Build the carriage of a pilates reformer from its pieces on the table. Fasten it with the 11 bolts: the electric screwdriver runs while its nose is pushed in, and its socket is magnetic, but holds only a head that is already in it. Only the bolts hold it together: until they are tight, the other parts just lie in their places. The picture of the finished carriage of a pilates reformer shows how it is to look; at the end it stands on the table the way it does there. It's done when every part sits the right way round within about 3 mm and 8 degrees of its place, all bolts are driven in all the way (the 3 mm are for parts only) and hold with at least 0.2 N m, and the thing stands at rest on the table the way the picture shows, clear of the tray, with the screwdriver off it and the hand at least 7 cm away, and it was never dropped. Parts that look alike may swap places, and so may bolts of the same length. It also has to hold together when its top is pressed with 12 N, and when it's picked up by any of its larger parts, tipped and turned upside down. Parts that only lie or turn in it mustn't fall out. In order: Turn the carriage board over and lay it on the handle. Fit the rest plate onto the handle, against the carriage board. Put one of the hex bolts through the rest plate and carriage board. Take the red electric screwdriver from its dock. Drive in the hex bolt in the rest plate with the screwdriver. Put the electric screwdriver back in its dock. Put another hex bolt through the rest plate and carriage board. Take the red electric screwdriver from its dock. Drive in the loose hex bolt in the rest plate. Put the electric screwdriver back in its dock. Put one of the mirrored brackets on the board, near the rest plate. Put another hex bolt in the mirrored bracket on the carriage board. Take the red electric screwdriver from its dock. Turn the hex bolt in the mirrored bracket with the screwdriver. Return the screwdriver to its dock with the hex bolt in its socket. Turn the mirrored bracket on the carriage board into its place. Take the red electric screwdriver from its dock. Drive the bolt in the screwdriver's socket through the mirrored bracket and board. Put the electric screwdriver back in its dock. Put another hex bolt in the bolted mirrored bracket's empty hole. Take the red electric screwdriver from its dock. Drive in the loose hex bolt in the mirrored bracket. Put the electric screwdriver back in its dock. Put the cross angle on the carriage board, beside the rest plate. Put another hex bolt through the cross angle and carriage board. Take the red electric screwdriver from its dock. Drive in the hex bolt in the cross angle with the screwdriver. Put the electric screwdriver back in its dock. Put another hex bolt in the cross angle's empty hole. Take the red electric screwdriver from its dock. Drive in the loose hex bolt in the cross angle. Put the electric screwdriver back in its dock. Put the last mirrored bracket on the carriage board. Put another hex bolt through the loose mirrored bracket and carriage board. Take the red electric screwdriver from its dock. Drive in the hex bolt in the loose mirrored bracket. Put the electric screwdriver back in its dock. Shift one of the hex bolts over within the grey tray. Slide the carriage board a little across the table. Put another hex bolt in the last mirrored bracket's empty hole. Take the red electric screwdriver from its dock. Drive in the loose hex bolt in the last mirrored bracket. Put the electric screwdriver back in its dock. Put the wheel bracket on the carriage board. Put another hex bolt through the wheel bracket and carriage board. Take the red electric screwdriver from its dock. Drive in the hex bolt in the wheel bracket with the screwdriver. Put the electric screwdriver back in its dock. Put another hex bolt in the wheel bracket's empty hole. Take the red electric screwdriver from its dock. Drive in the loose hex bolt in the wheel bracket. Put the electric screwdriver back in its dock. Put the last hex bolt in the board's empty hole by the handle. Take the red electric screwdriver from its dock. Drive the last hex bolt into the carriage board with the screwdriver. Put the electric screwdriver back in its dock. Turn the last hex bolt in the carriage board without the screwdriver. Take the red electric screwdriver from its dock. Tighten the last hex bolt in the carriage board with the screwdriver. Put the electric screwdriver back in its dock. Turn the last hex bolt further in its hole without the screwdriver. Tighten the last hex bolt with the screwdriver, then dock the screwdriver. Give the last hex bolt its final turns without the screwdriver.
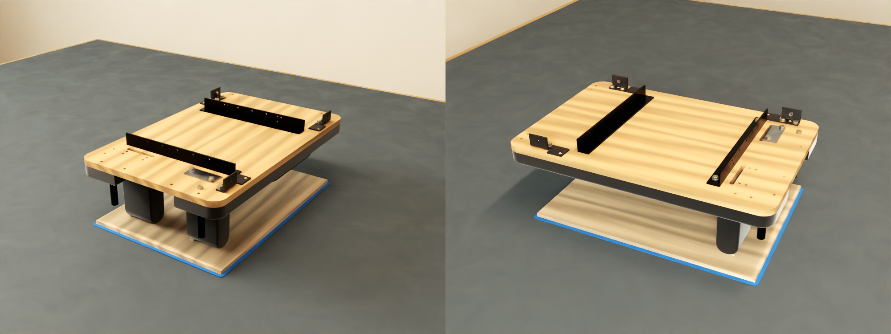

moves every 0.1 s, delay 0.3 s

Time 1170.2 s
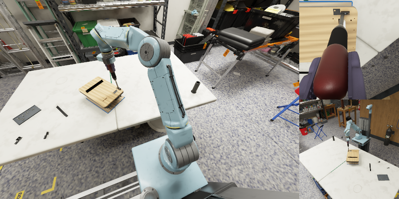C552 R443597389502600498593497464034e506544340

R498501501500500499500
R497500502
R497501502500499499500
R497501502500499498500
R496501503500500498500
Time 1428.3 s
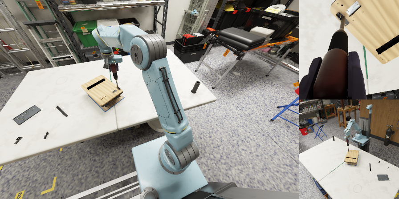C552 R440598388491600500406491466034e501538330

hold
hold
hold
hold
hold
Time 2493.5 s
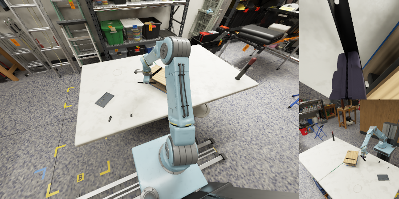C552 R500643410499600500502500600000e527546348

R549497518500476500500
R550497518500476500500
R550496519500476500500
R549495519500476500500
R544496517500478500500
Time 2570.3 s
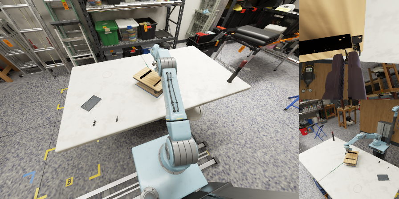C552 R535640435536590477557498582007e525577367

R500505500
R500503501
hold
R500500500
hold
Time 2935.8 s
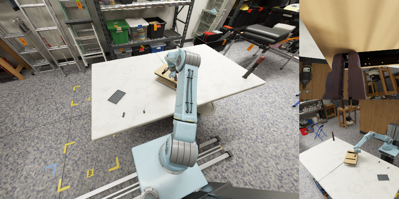C552 R563648425537591479549500587007e550568362

hold
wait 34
R500500500500500500504
hold
hold
hold
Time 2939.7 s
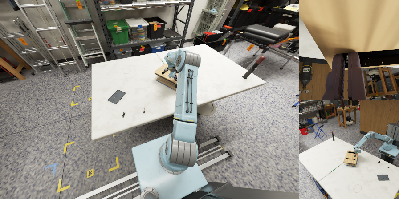C552 R563648425537591479549501587007e550568362

hold
hold
hold
hold
hold
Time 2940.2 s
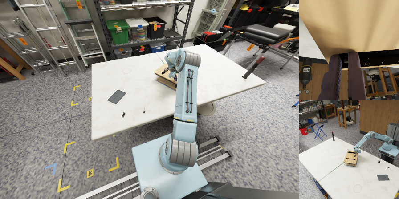C552 R563648425537591479549501587011e550568362

hold
hold
hold
hold
R500499500
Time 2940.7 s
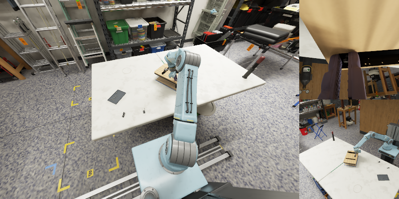C552 R563648425537591479549500587011e550568362

R500495500
R500492500
R500493500e501492500
hold
hold
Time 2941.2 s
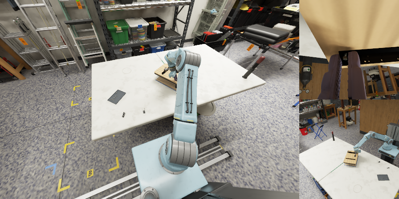C552 R563647425537591479549500587011e550567362

hold
R500499500
hold
hold
hold
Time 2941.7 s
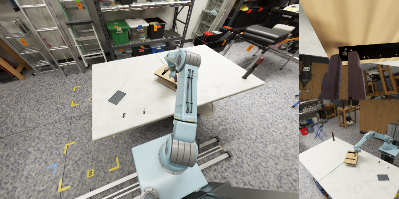C552 R563648425537591479549501587011e550568362

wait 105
R500499500
R500493501
R502487501501501500536
R511482499505504501500
R522479498509508501500
R534480497513513501500
R542482498516516502500
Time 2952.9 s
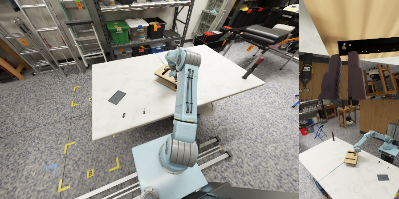C552 R563645425536591479550500587011e550566361

R548480497518517503500
R547479497518518504500
R547479498518519505500e532486476
R549481499518519506500
R548481498517518507500
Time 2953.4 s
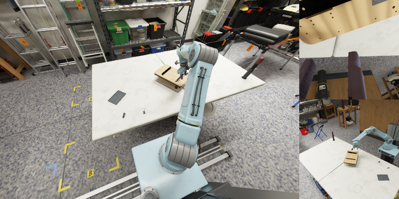C552 R583634424530595495569482570047e561555351

R547480497517518508500
R546479496516518509500
R548478495516518510500
R549479496516518510500
R548480497515518511500e530508482
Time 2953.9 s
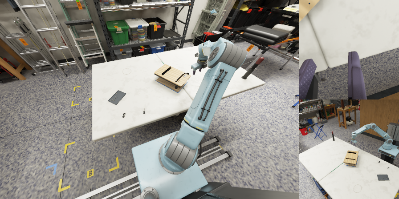C552 R609623423521596518591474533047e577550339

R545482498513516511500
R540483498512514510500
R529487499509511508500
R520491499507507506500
R510496500504504503500
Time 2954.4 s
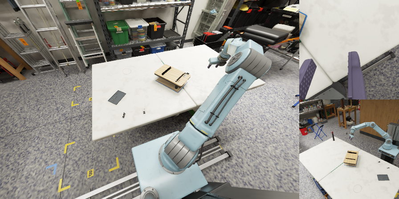C552 R635611420512591539599489494047e592552329

hold
hold
hold
hold
hold
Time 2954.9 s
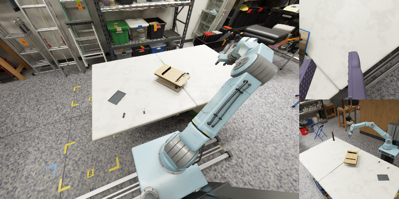C552 R644607420509588547598500481047e597555327

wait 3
B500497500
B500491500
R501500500 B500483500
B500475500
B500468500
B500462499
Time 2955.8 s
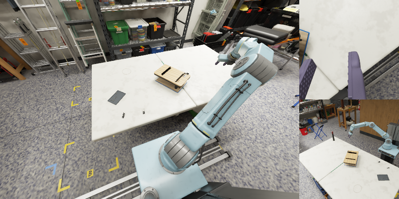C552 R644607420509588547598499481047e597555327

B500455499
B500450499
B500445500
B500440500
B500437499
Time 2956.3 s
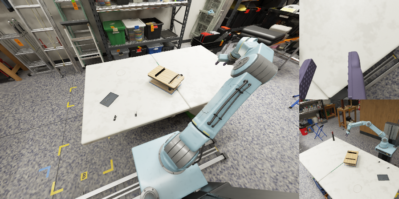C552 R644607420509588547598499481047e597555327

B500434499
B500433499
B501432499
B501432499
B500432500
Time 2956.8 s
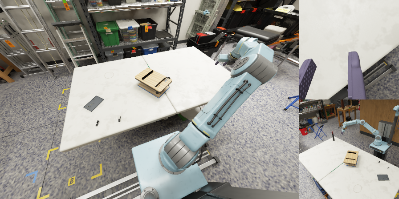C552 R644607420509588547598500481047e597555327

B500434500
B500436499
B500440499
B501443499
B501448500
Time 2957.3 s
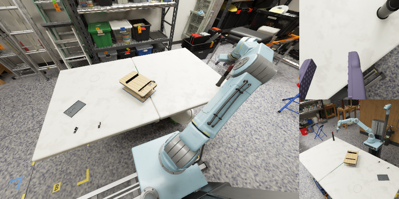C552 R644607420509588547598500481047e597555327

B500454500
B500461500
B501467499
B500473499
B500481500
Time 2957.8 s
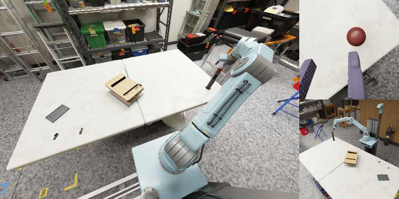C552 R644607420509588547598500481047e597555327

B501489500
hold
hold
hold
hold
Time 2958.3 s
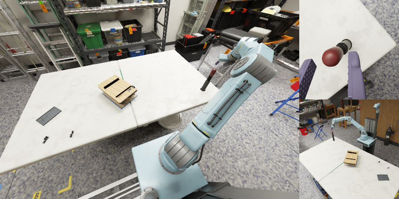C552 R644607420509588547598500481047e597555326

hold
hold
hold
hold
hold
hold
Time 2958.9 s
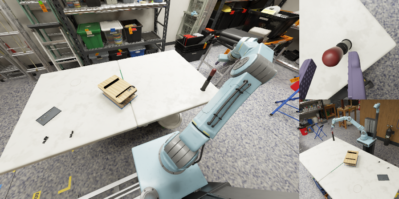C552 R644607420509588547598500481047e597555327

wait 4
R496501500
R490502499
R488506499500499500500
R490512499
R494514500
R497509500
R499505500
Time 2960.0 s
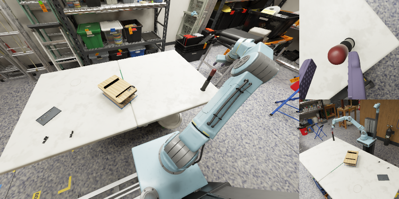C552 R640609420509588547598499482047e596553326

R500504499
hold
hold
hold
hold
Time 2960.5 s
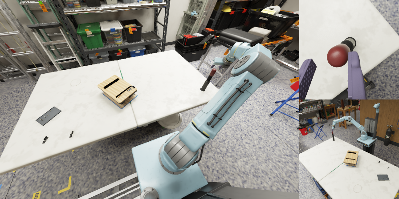C552 R639613419509588547598500482047e596553326

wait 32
R500501500
R500505501
R499510501
R499513502
R500513502500500499500
R501512502
R501511500
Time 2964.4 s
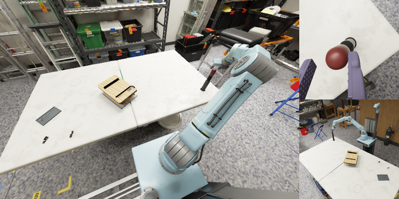C552 R639616420509588547598500482047e596553326

R501511499
R500510499
R500509500
R500509500
R500509500
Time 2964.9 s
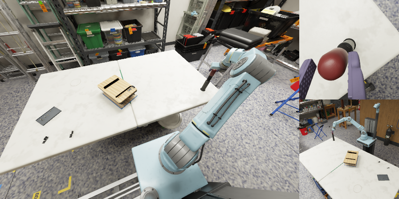C552 R639622420510588547598499482047e597555327

R500508500
R499505501
R497503501
hold
R498500500
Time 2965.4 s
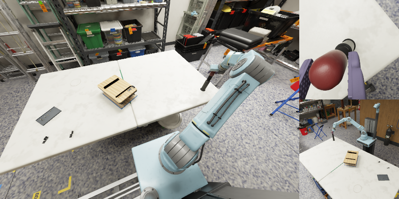C552 R639627420510588547598499482047e598557328

hold
hold
R500500500500500500479
hold
hold
hold
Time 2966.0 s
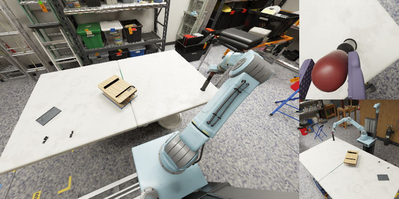C552 R638627420510588547598499482047e597556328

hold
hold
hold
hold
hold
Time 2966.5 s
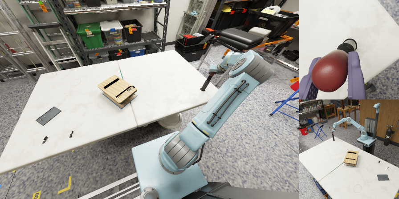C552 R638627420510588547598499482034e597556328

R501497500
R501494500e502499497
R501492500
R501492499501500500500
R500494500
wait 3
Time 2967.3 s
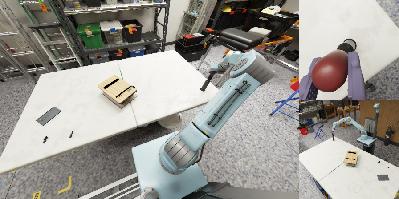C552 R638625420510588547598499482034e598556327

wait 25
R499498500
R499492500
R499485501
R499474501
R499467500
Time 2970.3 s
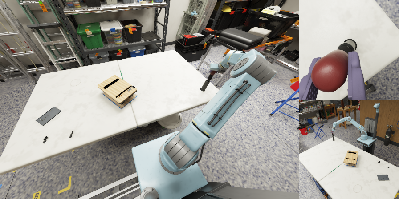C552 R638624420510587547598499482034e598556327

R499461500
R500460501
R500460500
R500465498e496496498
R499472499
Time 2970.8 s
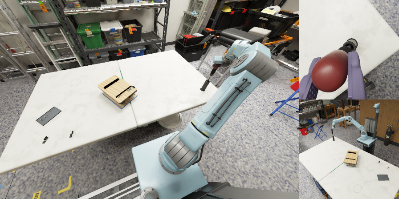C552 R638608421510587548598499482034e594552326

R497480499500499500500
R488483498498494496500
R478485494497488492500
R465491492495480488500
R457499491493475486500
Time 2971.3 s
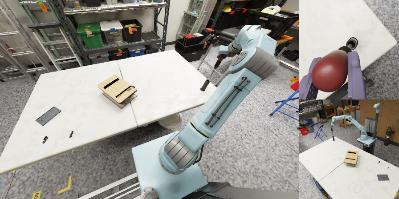C552 R637592420509588547599498484034e591549326

R452501490492473485500e479476485
R450500488492472484500
R449500488492471485500
R448500490491470486500
R450500489490470486500e479487491
